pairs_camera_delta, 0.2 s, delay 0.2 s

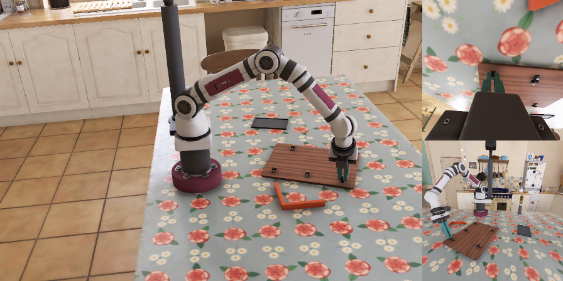R 423 117 1427, 21 64 74, -93 -11 35, 6. Camera 819, -7 -89 -46

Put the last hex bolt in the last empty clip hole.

position x=+0 y=+2 z=+1 grip=-6
